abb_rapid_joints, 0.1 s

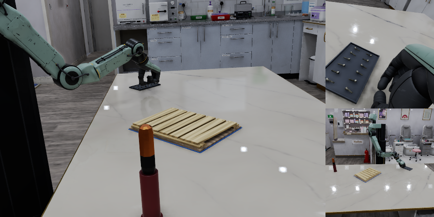R joints -96 31 79 16 -73 1, -85 676 30, -25 -5 -97, -19 98 0, 0, tips 23 45 128, 24 68 130, 8 53 89, -13 49 80. Torso joints 546. Base. Camera 1366 -94 445, -82 48 -32, 52 85 -5
MoveAbsJ [-96.4,30.6,78.6,15.5,-73.0,0.6], vmax, fine, tool0;
g_MoveTo 0.0;
Set_thumb [22.5,44.7,128.3];
Set_index [24.5,68.4,130.3];
Set_middle [7.9,52.6,89.5];
Set_ring [-13.3,48.5,79.6];
Set_torso [545.8];
Set_base [0.0,0.0,0.0];

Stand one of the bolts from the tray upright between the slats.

MoveAbsJ [-96.4,30.2,78.3,15.5,-72.1,0.4], vmax, fine, tool0;
g_MoveTo 0.4;
Set_thumb [22.5,44.8,128.3];
Set_index [24.7,68.2,130.2];
Set_middle [7.9,51.9,89.4];
Set_ring [-13.3,47.9,79.8];
